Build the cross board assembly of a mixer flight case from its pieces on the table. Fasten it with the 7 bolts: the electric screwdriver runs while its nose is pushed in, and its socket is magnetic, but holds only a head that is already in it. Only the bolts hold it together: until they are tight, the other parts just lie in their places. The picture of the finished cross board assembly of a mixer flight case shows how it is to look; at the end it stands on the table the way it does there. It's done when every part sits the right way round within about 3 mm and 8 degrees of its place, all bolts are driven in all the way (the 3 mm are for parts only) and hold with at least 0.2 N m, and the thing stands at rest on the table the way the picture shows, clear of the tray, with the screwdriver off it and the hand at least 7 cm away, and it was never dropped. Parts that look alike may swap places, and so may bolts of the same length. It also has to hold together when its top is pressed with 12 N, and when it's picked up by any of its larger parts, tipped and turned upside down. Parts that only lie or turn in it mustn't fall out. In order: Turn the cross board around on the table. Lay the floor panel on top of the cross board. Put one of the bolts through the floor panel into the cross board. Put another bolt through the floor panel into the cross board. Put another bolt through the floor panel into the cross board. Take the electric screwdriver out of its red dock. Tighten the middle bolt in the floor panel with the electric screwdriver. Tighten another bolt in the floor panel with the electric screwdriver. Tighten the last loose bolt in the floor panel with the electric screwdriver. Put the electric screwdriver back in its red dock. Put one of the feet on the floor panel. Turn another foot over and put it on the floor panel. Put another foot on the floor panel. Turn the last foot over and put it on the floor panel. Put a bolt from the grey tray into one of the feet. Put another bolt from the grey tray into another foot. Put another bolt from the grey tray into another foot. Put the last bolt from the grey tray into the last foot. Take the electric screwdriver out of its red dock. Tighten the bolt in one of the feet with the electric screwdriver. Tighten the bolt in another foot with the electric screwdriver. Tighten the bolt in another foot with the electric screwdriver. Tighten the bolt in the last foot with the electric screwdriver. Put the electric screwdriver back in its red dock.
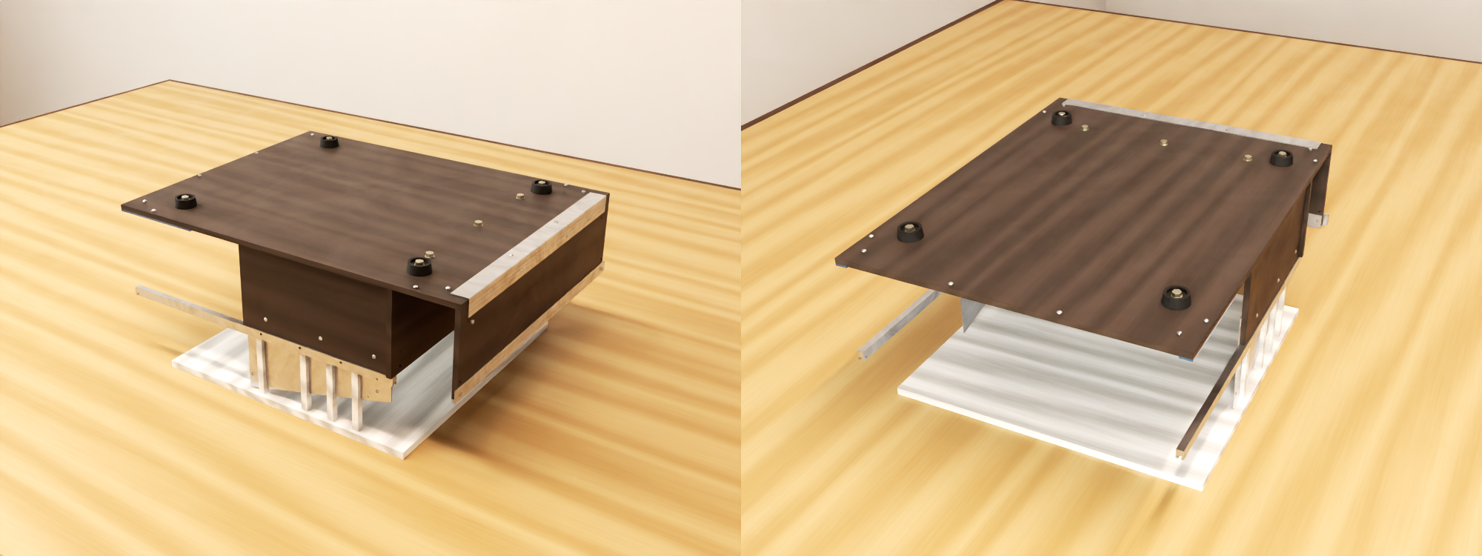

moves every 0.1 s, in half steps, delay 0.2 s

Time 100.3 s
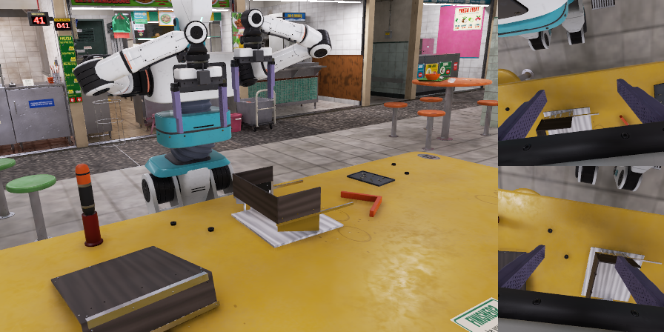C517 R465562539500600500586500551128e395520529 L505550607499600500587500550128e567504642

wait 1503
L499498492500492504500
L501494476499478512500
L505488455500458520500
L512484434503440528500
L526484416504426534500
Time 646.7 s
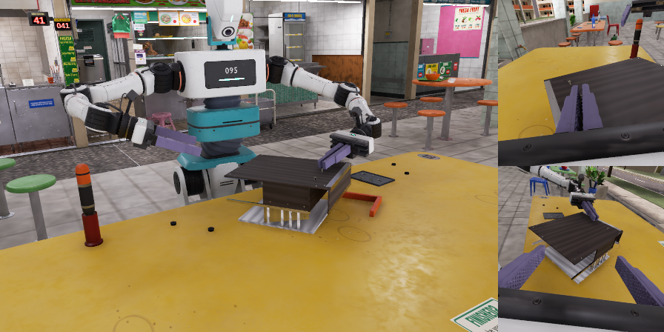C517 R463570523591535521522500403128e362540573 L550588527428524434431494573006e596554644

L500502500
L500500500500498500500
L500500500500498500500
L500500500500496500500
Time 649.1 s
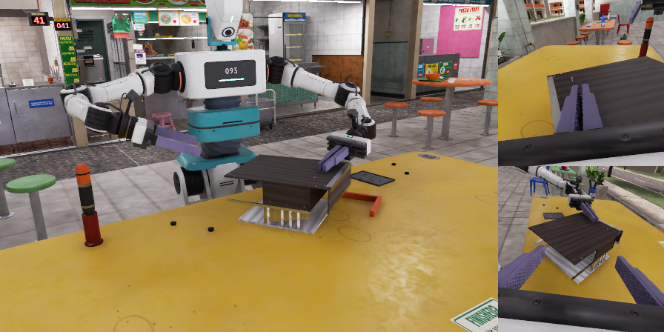C517 R463570523591535521522500403128e362540573 L551590527433524429426493567006e597554646

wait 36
L500502500500500500514
L500502500500500500506
hold
hold
hold
L500498500
L500492500
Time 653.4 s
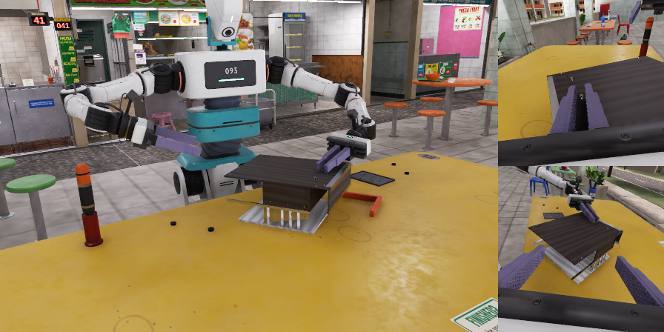C517 R463570523591535521522500403128e362540573 L551590527433524429426493567020e597555646

L500482500
L505476505
L515476520502500498500
L526482535505500491500
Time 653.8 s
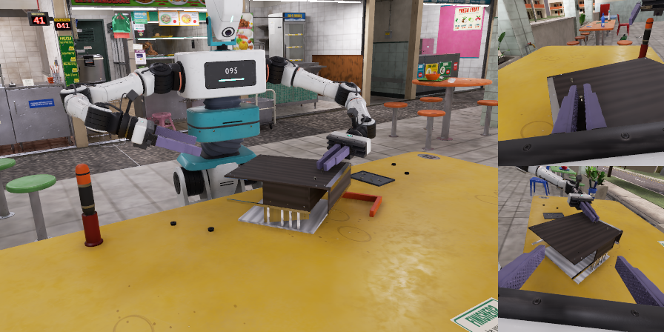C517 R463570523591535521522500403128e362540573 L550588527433524429426493567012e597554647

L538486546512500482500
L547494557517502474500
L557500570521504471500
L564504579521504469500
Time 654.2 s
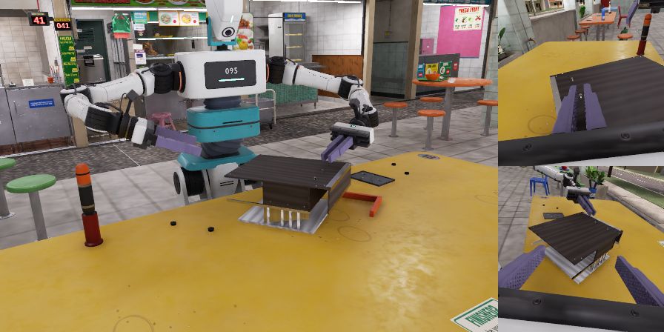C517 R463570523591535521522500403128e362540573 L556584533436532430426495567012e602546653

L564504583521506469500e512440551
Re500496500 L564508583523506469500
L566514585523506471500e505462546
Re498506500 L566524585525506471500
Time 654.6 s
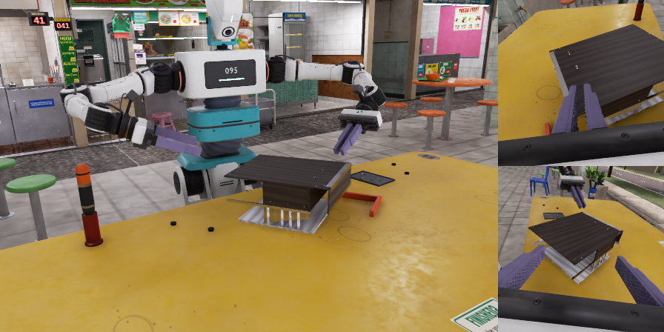C517 R463570523591535521522500403128e362539573 L569584550444555438427502568012e606533665

L566522581523508469500e500478534
L564534581525508469500
L566536579527508469500
L566548581528508468500
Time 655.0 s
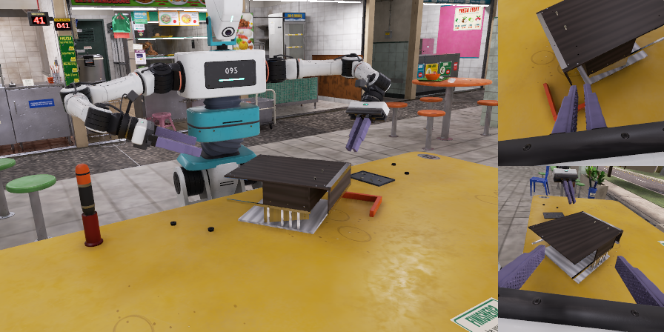C517 R463570523591535521522500403128e362540573 L583589568456575451431507572012e607528675

L564548577527508471500
L559550576527508471500
L558552578527510473500
L556556578525508473500
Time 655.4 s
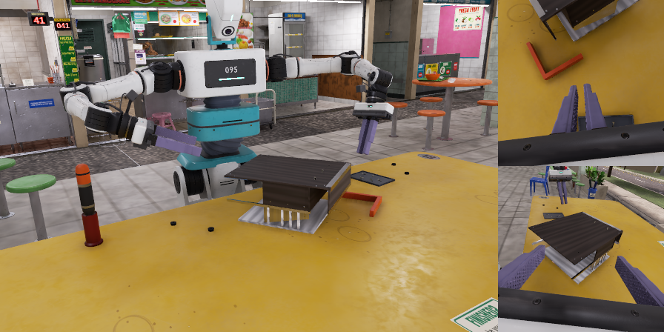C517 R463570523591535521522500403128e362539573 L597598585473591469436508577012e607526679

L556556578525508473500
L551552573525508475500e500498502
Re500506500 L543544559525508477500
L533534544522506479500e500498486
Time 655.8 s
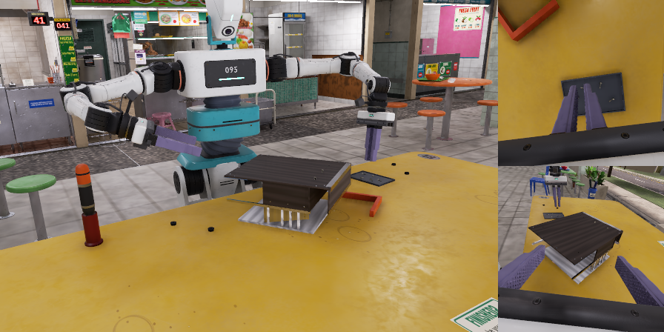C517 R463570523591535521522500403128e362539573 L610609602491599488443505582012e606527682

Re500508500 L524526529512504486500
L516516518505502493500e500496500
L512518517
L509512507
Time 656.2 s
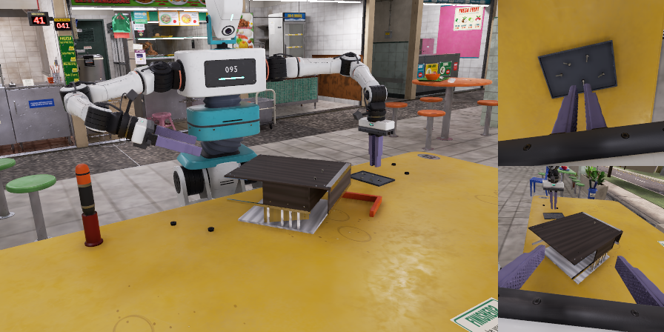C517 R463570523591535521522499403128e362539573 L617617612505600502447501585012e606527681

L503514506
L500510502
L500508500
L500504498
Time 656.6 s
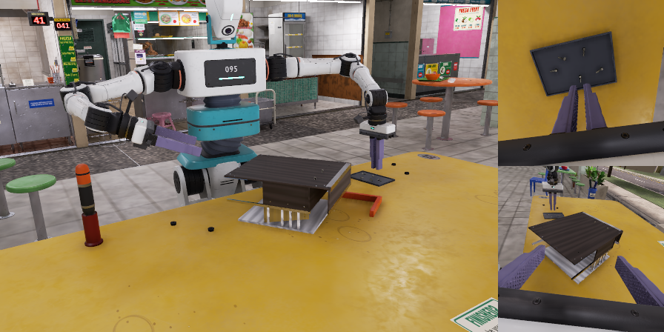C517 R463570523591535521522500403128e362539573 L619620614506600503447500585012e606527682

L500502498
hold
hold
hold
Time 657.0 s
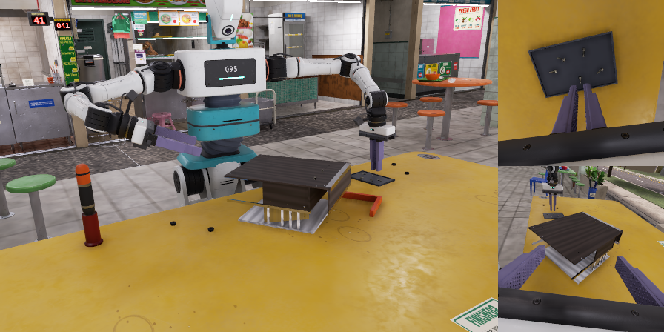C517 R463570523591535521522500403128e362539573 L619621614506600503447500585012e607528681

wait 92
L498502498
L487506493
L478512486
L474514485
L477516489
L485516494
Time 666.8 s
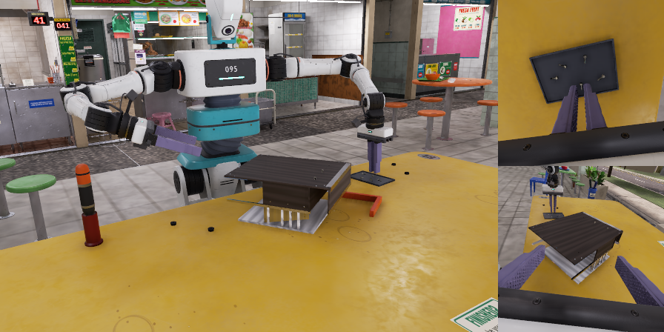C517 R463570523591535521522500403128e362539573 L616623612506600503447500585012e607528679

L494514497
L498510498
L500508498
L500506500
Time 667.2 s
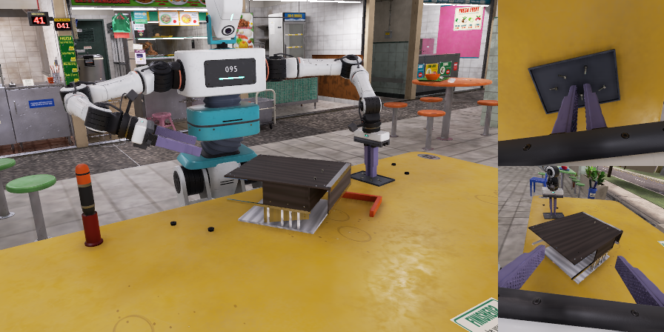C517 R463570523591535521522500403128e362539573 L613626611506600504447500585012e607529677

L500504500
L500502500
L500502500500500500488
hold
hold
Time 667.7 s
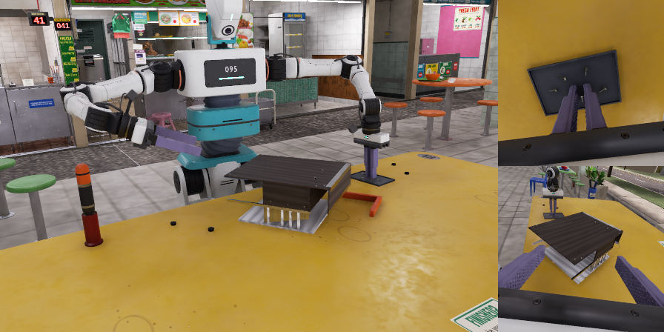C517 R463570523591535521522500403128e362539573 L613627611506600503447500585012e607529676

hold
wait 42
L500490500
L500476498
L494462487498500502500
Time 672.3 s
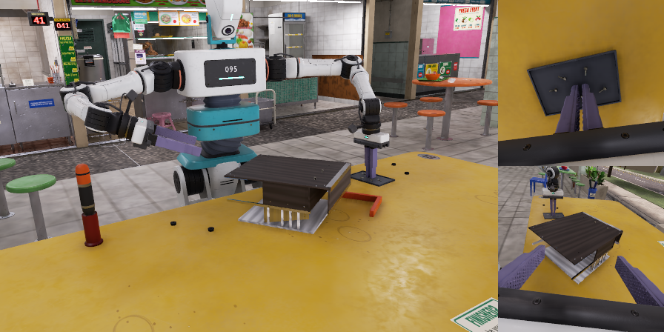C517 R463570523591535521522500403128e362539573 L613627611506600503447500585006e607529676

L485454476496498504500
L476452465489496511500
L471454455480496520500
L461448442473494529500
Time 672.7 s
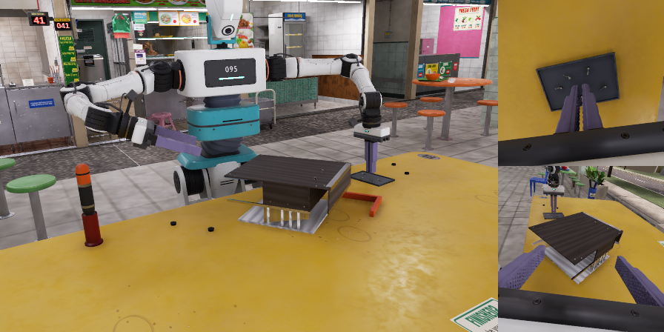C517 R463570523591535521522500403128e362539573 L612621609505600502447501585006e607528677

L451438429472492534500
L446434422472492534500
L444434418470492536500e501494492
L444434416470492538500
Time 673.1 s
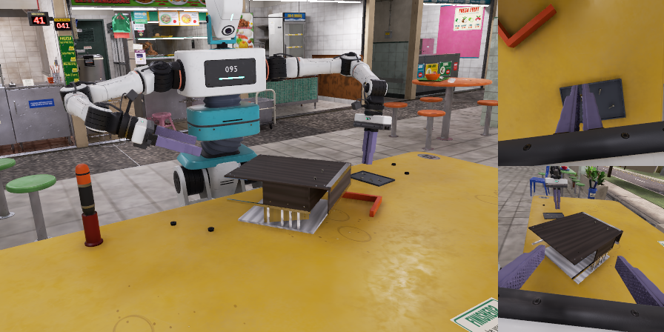C517 R463570523591535521522500403128e362539573 L603608596486598484442504582006e607527679

L446432416468492538500
L446438418468492540500
L448440420467492542500
L453450429469494542500
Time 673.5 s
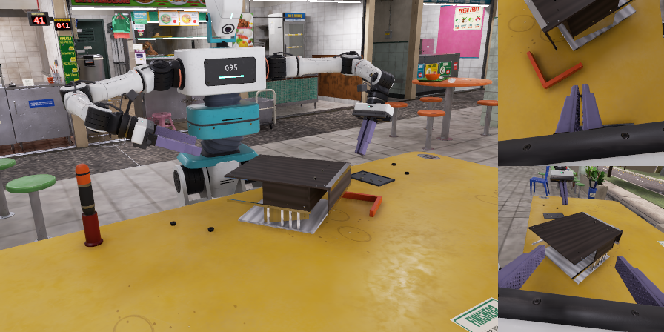C517 R463570523591535521522500403128e362538573 L591594578462585463436505577006e607526676

L463462440472494538500
L463472440477494531500
L458478434483496524500e497516460
L453490429485498524500
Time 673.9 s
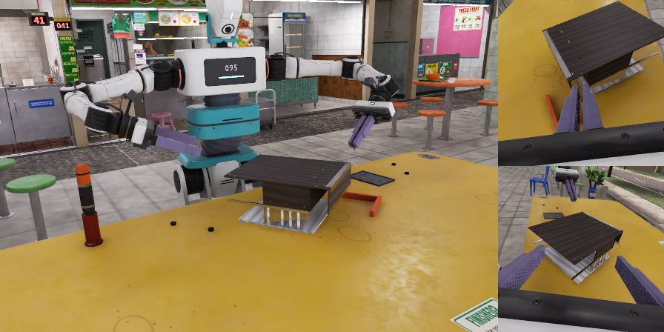C517 R463570523591535521522500403128e362538573 L581583562442560444431502573006e607531672

L453502429483498524500
L463514440482498522500
L473516455486498520500
L480514470492498515500
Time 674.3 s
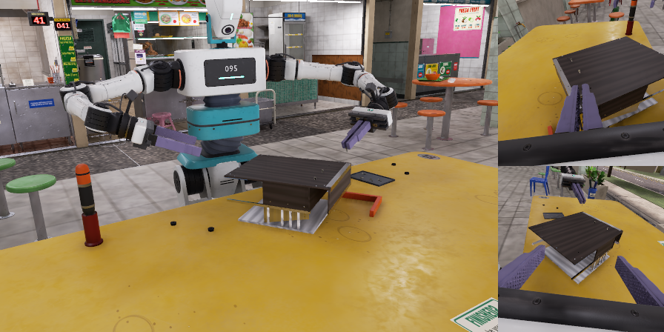C517 R463570523591535521522500403128e362539573 L572580547434540437430498571006e605537662

L485510480493498509500
L490506485495498507500
L495506491
L495504495498500502500
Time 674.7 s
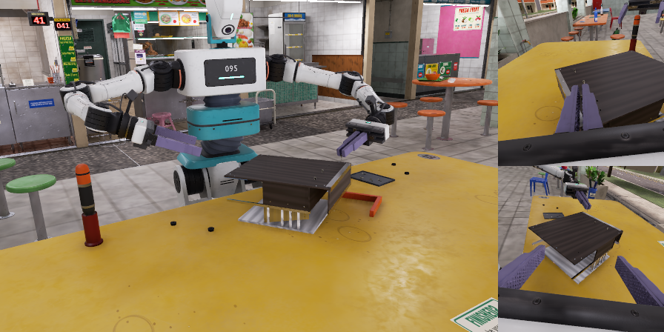C517 R463570523591535521522500403128e362539573 L567583540431527433430495571006e602545656

L498500496498500502500
L498500498
hold
hold
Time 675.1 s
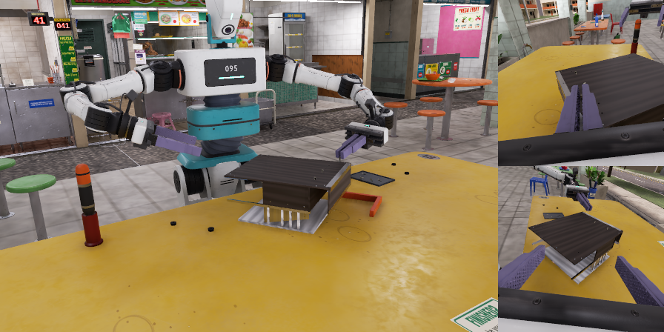C517 R463570523591535521522500403128e362539573 L566584538430524433430495571006e602547655

hold
hold
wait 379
L493502505500502500500
L481504510500504500500
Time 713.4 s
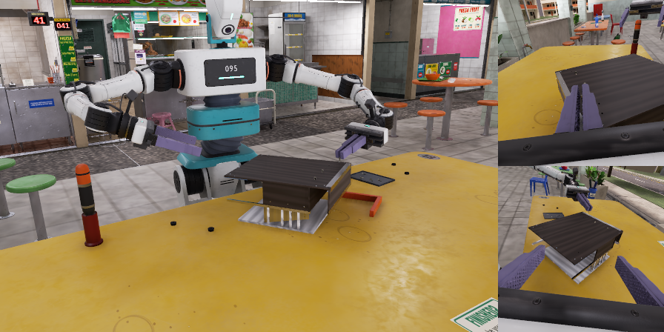C517 R463570523591535521522500403128e362539573 L566584538430524433430495571006e602547655

L476506515502504502500
L476504517502506502500
L478504515
L483506510500504500500
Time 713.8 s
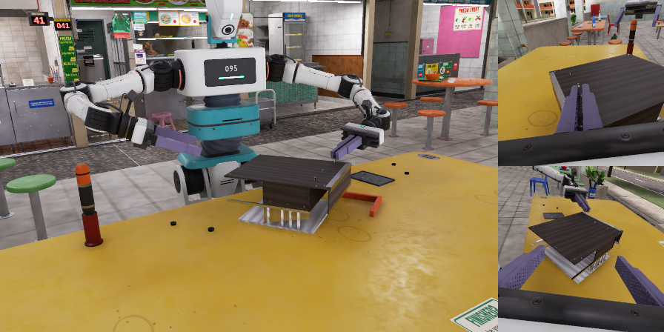C517 R463570523591535521522500403128e362539573 L562585541429525434431493572006e602547656

L489506505
L494506503
L498506502
L500506500
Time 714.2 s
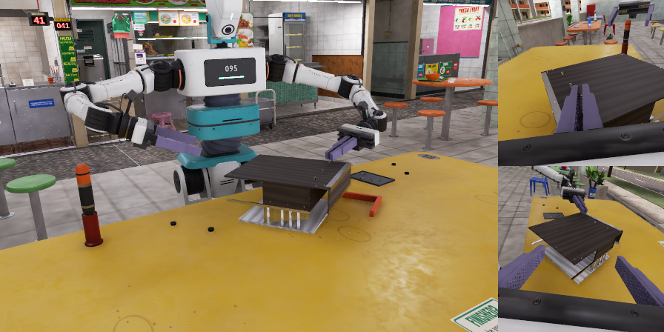C517 R463570523591535521522500403128e362539573 L559586542427525436433493574006e602548657

hold
L500502500
hold
hold
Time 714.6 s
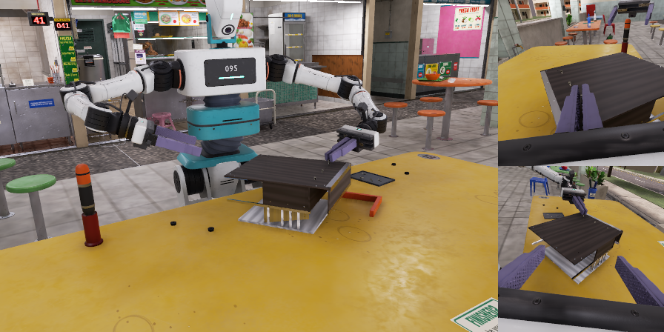C517 R463570523591535521522500403128e362539573 L559587543427525436433493574006e602548656

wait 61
L500502500
hold
L500504500500498500500
hold
L500502500500496500500
hold
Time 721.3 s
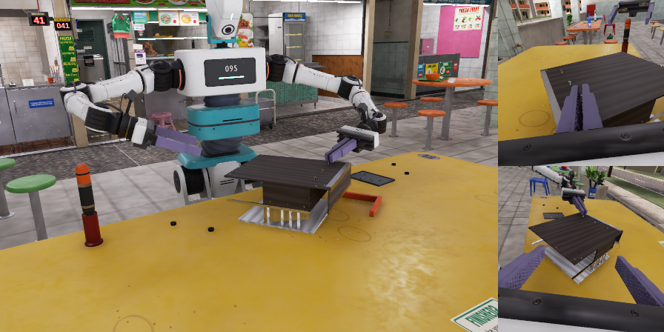C517 R463570523591535521522500403128e362539573 L559588543427525436433493574006e602549657

L498500500500498500500
L500500500500498500500
L502502500500496500500
hold
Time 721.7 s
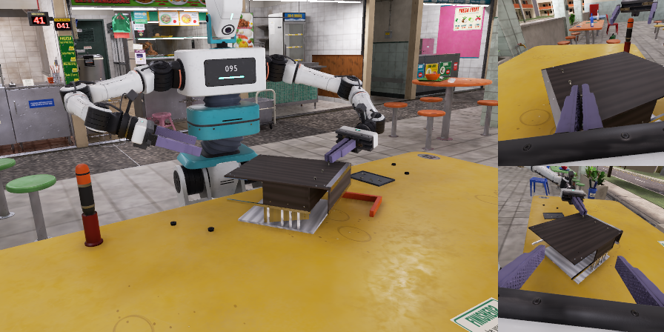C517 R463570523591535521522500403128e362539573 L558588543428525435431493572006e602549658

L500500500500498500500
L500500500500498500500
L500502500500496500500
hold
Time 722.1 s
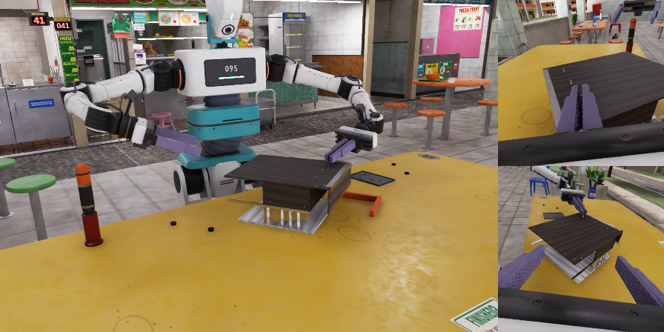C517 R463570523591535521522500403128e362539573 L559588543430525433430493571006e602549659

L500500500500498500500
L500500500500498500500
L500502500500496500500
hold
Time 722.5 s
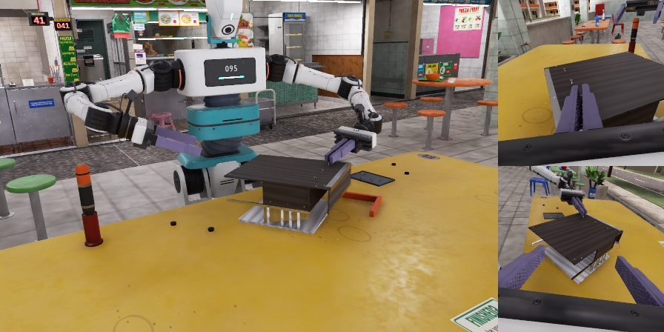C517 R463570523591535521522500403128e362539573 L559588543431524432429493570006e602549660

L500500500500498500500
L500500500502498500500
L500502500
L500502500500498500500
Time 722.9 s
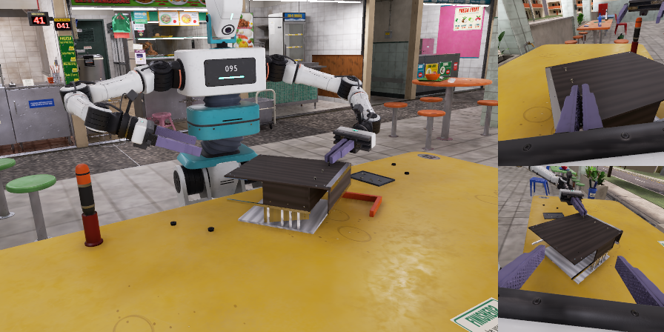C517 R463570523591535521522500403128e362539573 L559589542433524430427493568006e602549661

L500504498
L500504498
L500504498
L500504500
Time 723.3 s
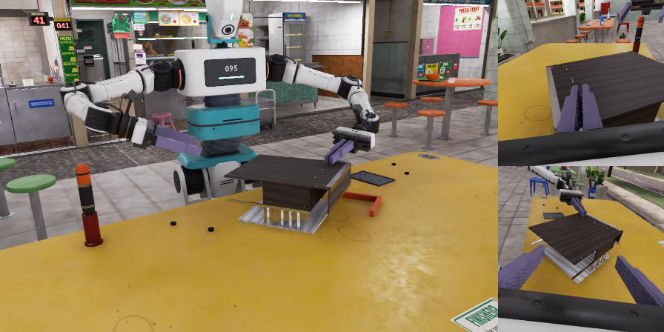C517 R463570523591535521522500403128e362539573 L559589542434525429426493567006e602549661

L500504500
L500504500
hold
hold
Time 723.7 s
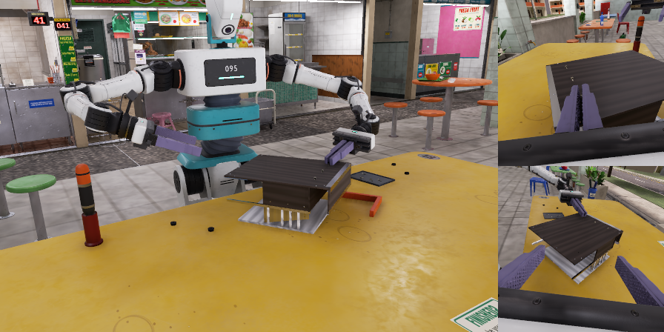C517 R463570523591535521522500403128e362539573 L559590542434525429426493567006e602549661

hold
hold
hold
hold
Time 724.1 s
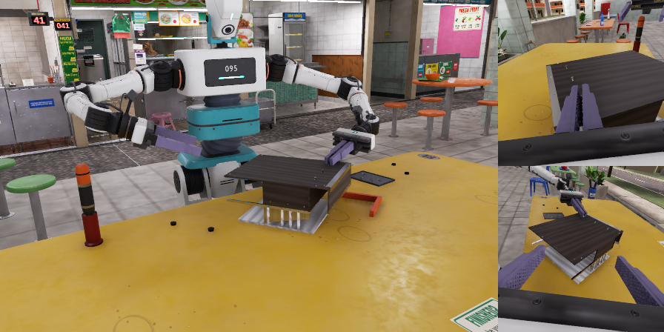C517 R463570523591535521522500403128e362539573 L559590542434525429426493567006e602550661

hold
hold
hold
hold
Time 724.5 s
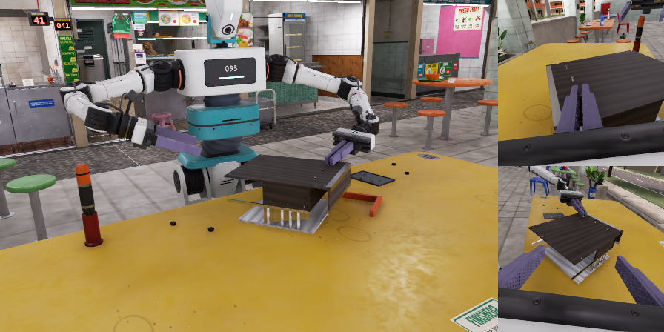C517 R463570523591535521522500403128e362539573 L559590542434525429426493567006e602550661

hold
hold
hold
hold
hold
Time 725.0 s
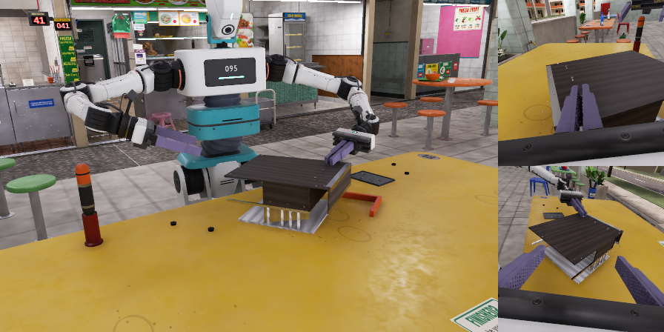C517 R463570523591535521522500403128e362539573 L559590542434525429426493567006e602550661

hold
hold
hold
hold
